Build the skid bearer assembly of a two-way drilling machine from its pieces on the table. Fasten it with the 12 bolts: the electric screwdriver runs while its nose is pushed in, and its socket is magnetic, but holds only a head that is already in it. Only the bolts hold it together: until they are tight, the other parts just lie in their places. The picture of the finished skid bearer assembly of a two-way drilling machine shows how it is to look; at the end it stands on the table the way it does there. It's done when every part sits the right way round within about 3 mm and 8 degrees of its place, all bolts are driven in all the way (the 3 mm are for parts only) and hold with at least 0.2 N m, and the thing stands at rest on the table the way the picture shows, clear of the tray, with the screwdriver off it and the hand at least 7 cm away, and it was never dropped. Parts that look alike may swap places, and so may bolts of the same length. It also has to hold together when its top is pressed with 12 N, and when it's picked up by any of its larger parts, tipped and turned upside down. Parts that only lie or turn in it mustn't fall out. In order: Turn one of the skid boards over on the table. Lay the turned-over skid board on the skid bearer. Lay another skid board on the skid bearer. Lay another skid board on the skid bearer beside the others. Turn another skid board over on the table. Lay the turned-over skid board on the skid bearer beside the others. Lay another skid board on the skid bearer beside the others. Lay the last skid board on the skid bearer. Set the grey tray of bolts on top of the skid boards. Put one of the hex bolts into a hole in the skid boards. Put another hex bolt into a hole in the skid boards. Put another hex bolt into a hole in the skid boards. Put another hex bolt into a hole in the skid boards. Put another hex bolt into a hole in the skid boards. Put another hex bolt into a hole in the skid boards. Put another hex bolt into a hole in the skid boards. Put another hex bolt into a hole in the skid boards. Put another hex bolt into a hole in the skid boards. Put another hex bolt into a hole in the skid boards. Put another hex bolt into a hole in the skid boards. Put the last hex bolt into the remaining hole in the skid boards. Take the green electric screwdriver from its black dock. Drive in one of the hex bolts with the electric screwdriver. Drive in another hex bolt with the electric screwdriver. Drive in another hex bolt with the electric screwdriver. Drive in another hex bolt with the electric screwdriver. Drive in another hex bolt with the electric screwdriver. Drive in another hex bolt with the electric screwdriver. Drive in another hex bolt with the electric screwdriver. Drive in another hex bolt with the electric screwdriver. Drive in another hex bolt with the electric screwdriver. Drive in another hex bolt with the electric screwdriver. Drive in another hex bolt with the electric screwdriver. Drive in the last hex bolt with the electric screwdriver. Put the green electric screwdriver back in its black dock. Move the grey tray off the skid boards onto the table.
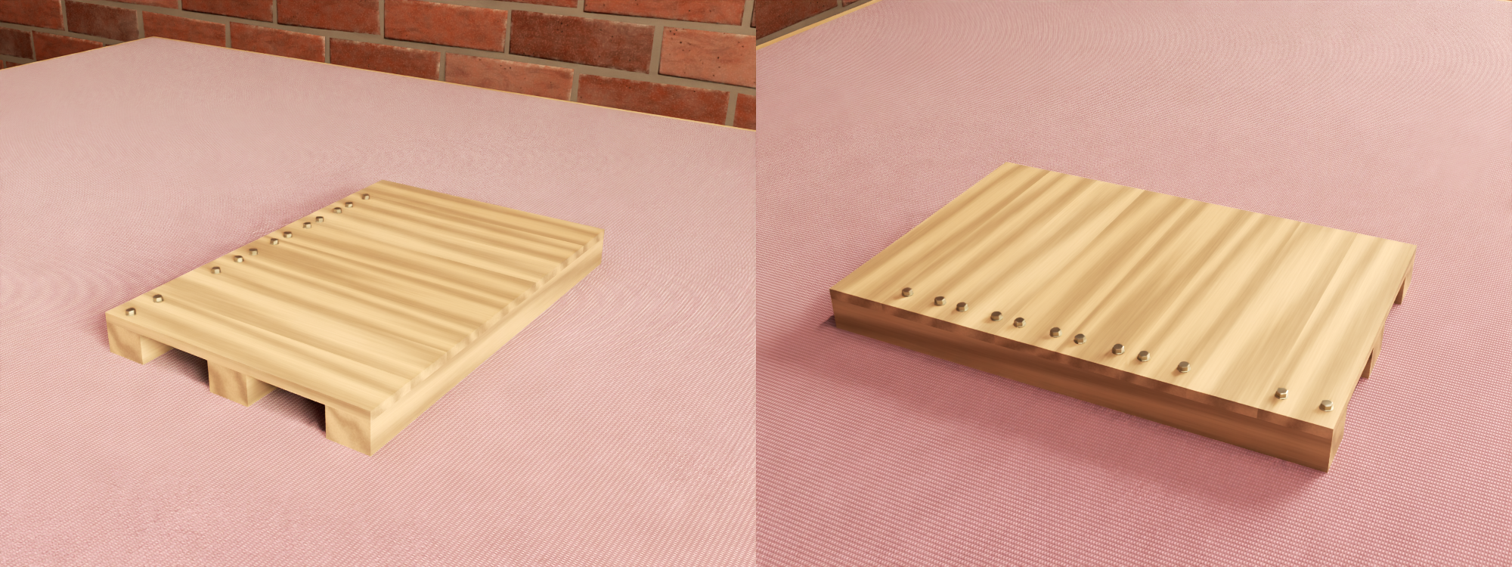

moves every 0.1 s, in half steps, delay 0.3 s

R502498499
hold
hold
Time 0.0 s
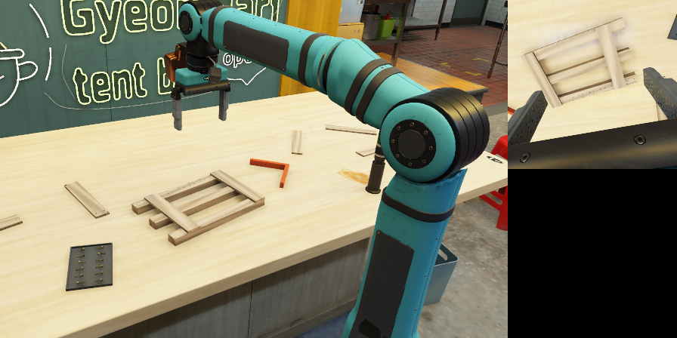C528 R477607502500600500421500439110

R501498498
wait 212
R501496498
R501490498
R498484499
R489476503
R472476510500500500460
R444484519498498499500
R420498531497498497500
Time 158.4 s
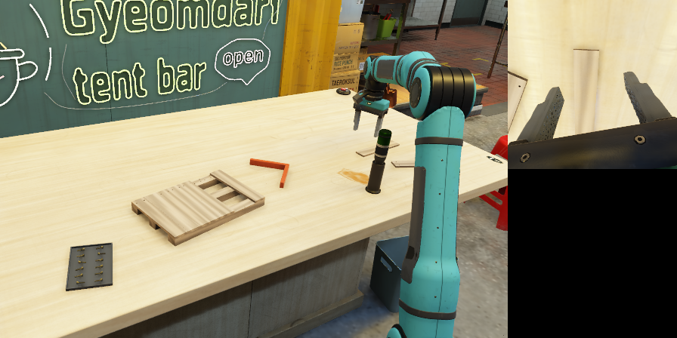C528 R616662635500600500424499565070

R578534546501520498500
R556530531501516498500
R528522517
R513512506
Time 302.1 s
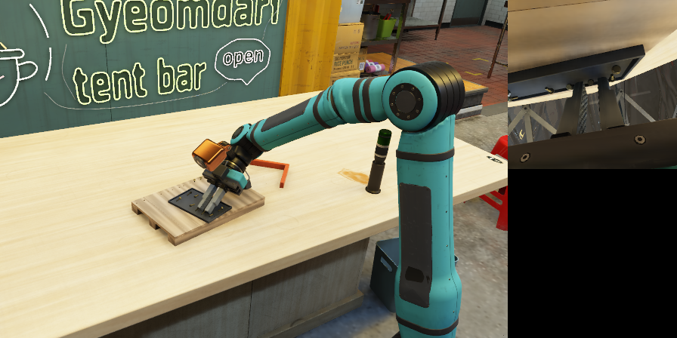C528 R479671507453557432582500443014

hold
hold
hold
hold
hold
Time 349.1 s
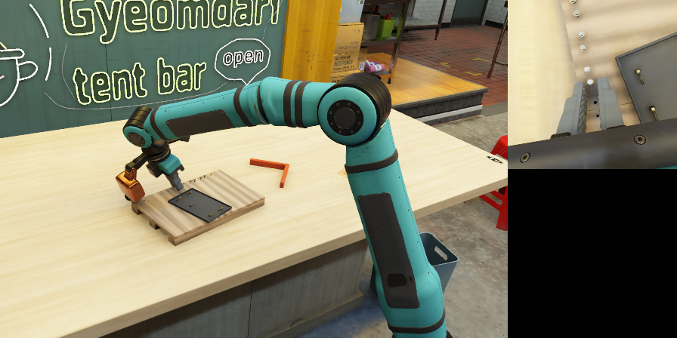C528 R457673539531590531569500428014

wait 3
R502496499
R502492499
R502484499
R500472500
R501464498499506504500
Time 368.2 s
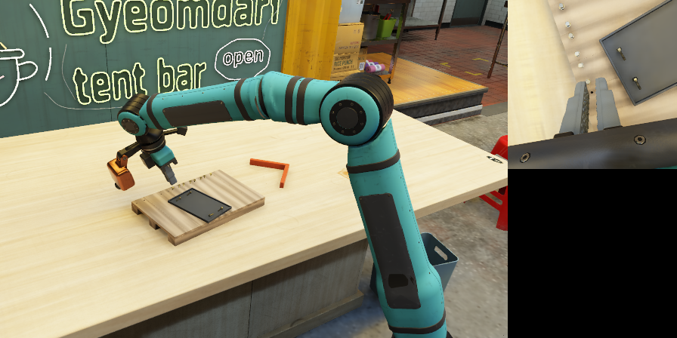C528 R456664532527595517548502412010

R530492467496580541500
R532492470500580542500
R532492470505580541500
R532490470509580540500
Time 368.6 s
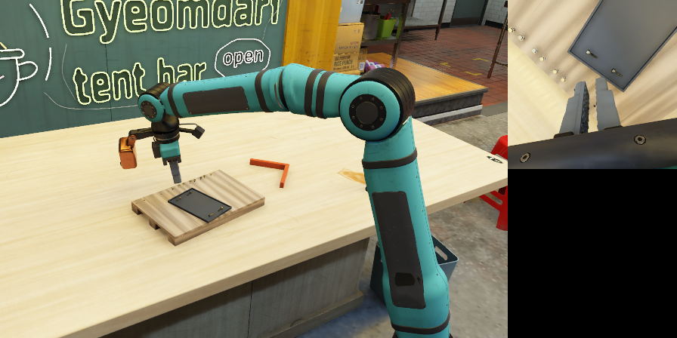C528 R460662527512599504509503400010

R534490470516580538500
R533490472521580535500
R533490472524580532500
R533490472526580531500
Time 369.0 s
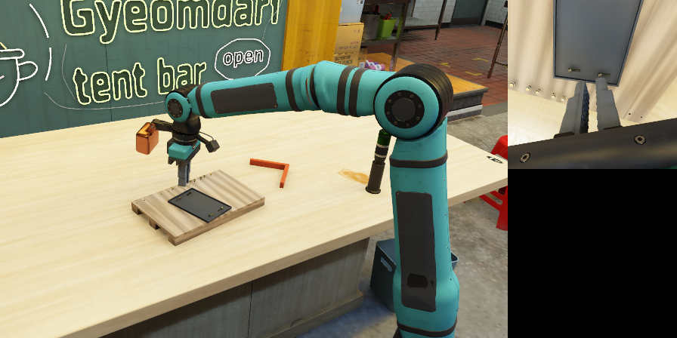C528 R465661523491599506463502407010

R532492470529578527500
R531492472532576524500
R529496471534576518500
R527498472535574515500
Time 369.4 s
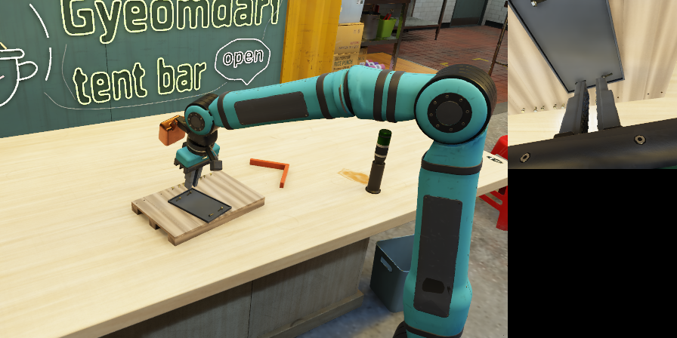C528 R470660518480595526425502434010

R529500473536576511500
R531500472539578507500
R533500472541580504500
R534502470540580497500
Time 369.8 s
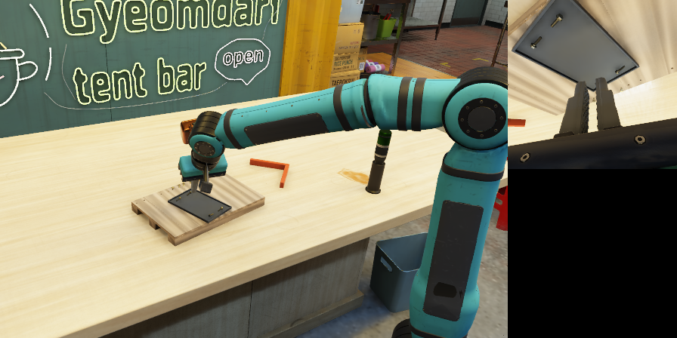C528 R475660513489584553403502476010

R531506472537578488500
R529510473533574480500
R523514478524564474500
R520518481516550473500
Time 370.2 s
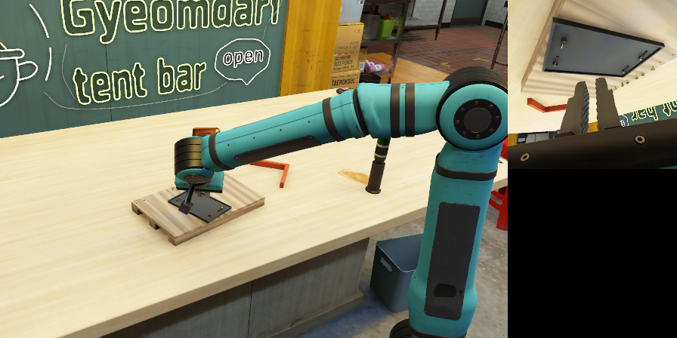C528 R480660509512572568401501516010

R515516486506534479500
R511514491502518486500
hold
hold
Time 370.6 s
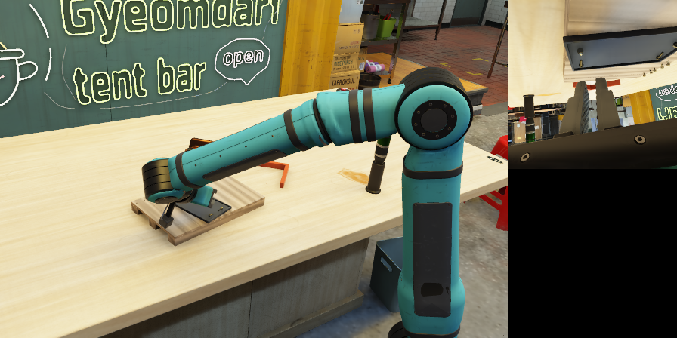C528 R483663505543559568413508549010

hold
hold
hold
hold
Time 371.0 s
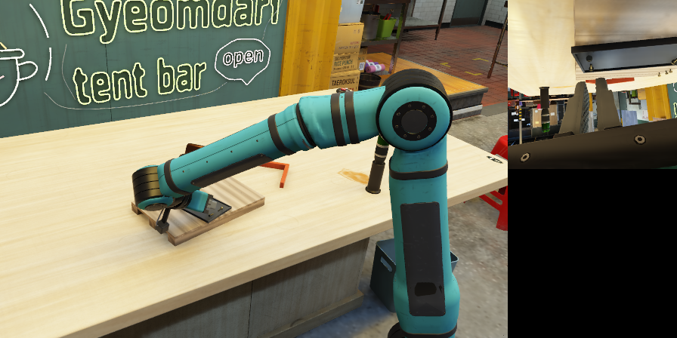C528 R484665505549557566416512553010

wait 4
R502502499
R502506501
R502514501
R501520502
R504522501500502500500
R504520501
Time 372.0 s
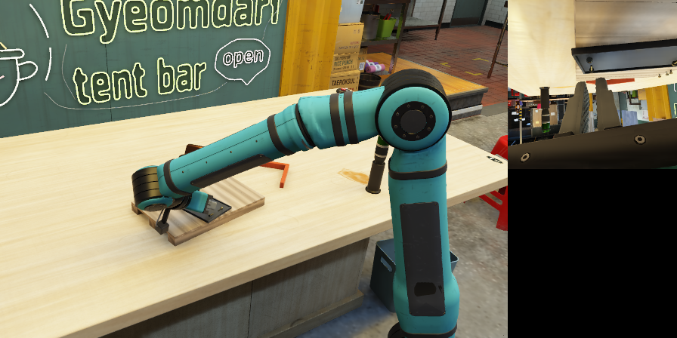C528 R484666505549557566416512553010

R504514499
R504510499
R502506499
R502504499
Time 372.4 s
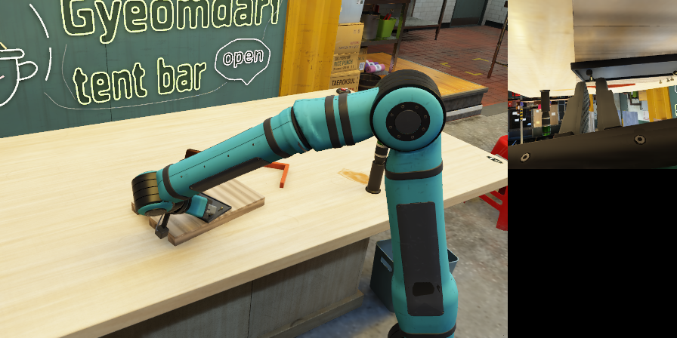C528 R484669505550557565416512554010

hold
R502500499
hold
hold
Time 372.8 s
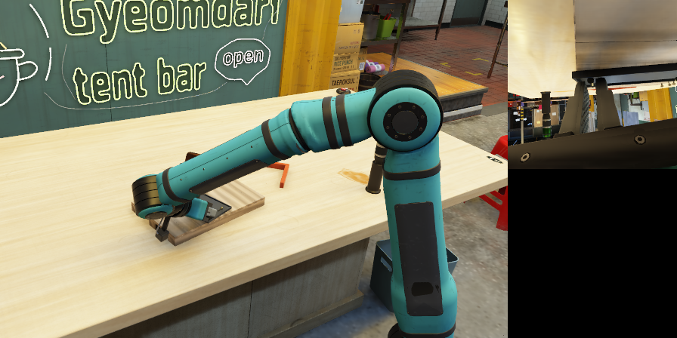C528 R484671505550557565417512554010

hold
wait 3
R502498499500500500490
hold
hold
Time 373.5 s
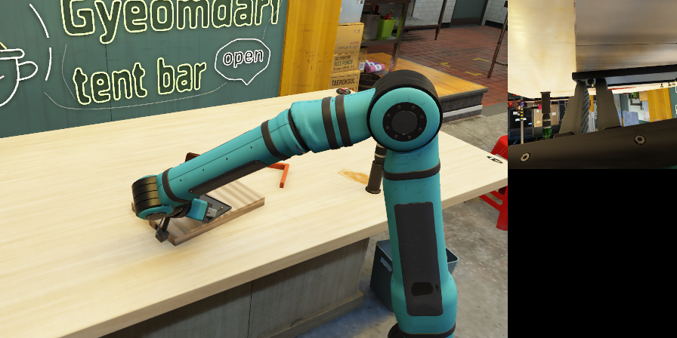C528 R484671505550557565416512554010

hold
R502498501499500502500
hold
hold
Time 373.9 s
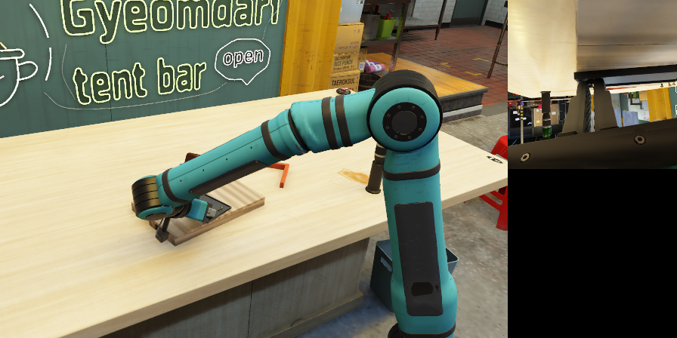C528 R484671505550556566417512554006

hold
hold
hold
hold
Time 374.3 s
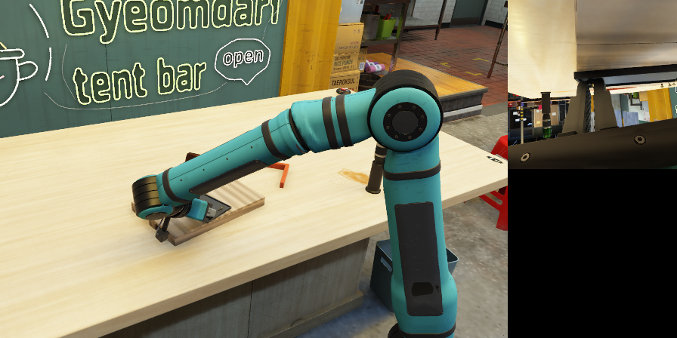C528 R484671505550557565416512554006

hold
hold
hold
hold
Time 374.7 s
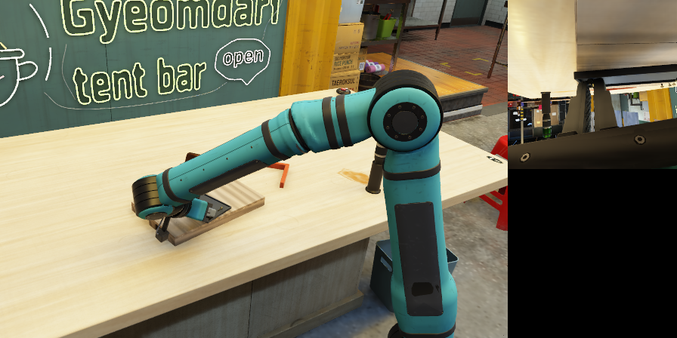C528 R484671505550557565416512554006

hold
R502496499
R501490498499498502500
R498482499498494506500
R495472503497484512500
R489466509492470519500
R483466516486454525500
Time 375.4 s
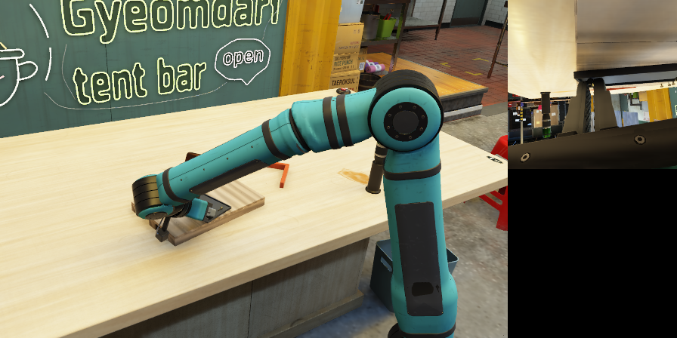C528 R484670505548558566415511552006

R477470522478440525500
R472476525471428521500
R468484524465422513500
R466488523460418507500
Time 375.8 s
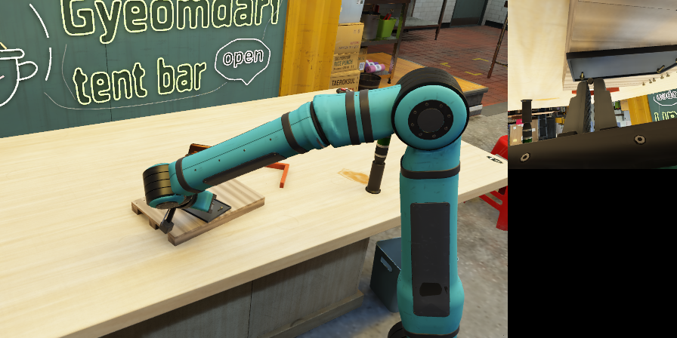C528 R481665507528566569406505533006

R464492523460418501500
R464492523461420497500
R464492523464422494500
R466492523465424490500
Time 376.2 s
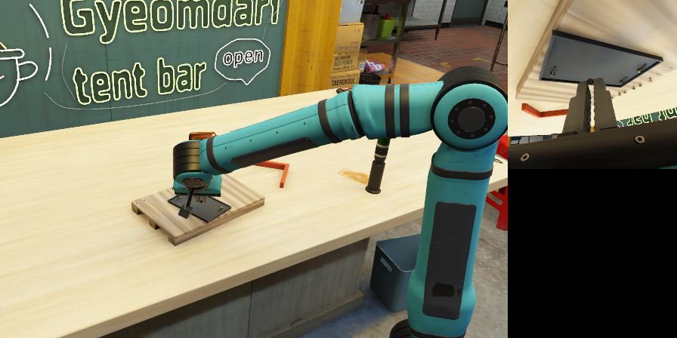C528 R476663511496581559401503489006

R467492526467424486500
R468494524468422480500
R468494524470420474500
R469496522473420471500
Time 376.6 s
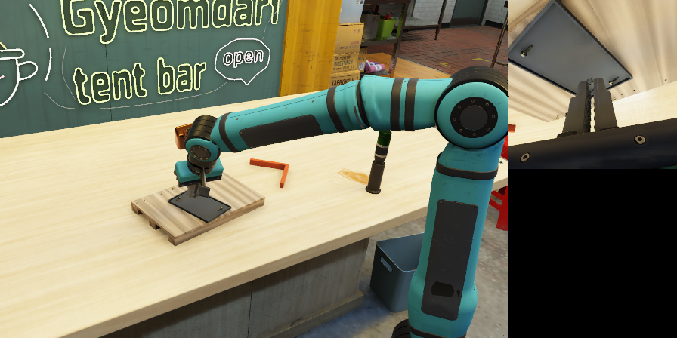C528 R469663515480592533418502443006

R468496524474418467500
R468498524479418465500
R468502524484418462500
R467502526489418461500
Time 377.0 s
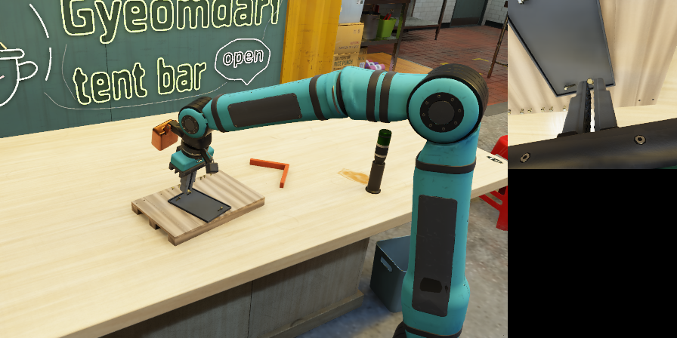C528 R463662519487599510453503412006

R467502526493418460500
R467502526497420460500
R469504526502420459500
R467506526507420461500
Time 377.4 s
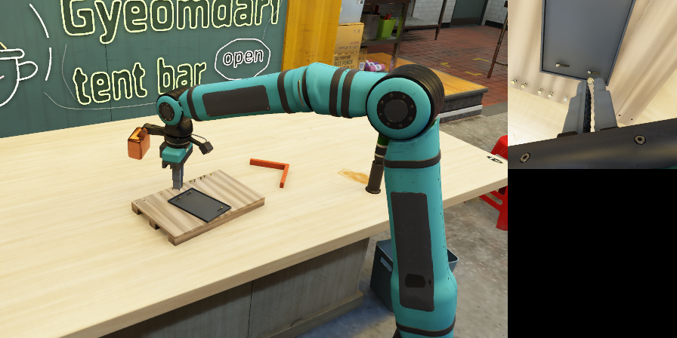C528 R458663523504600502493503400006

R468510524511420462500
R470514523515426465500
R473518519515434469500
R480520517513448477500
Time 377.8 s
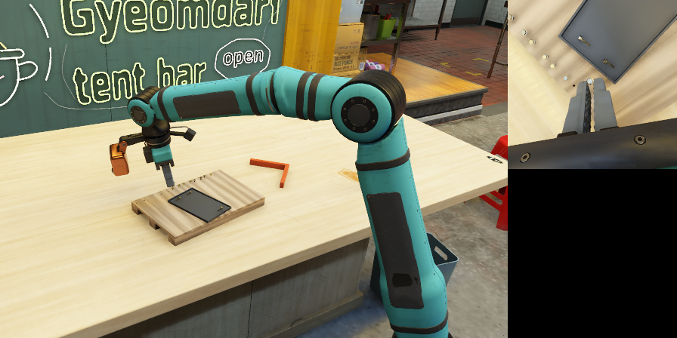C528 R453664527523596512538502408006

R488520511510464486500
R496518505506480493500
R501512502
hold
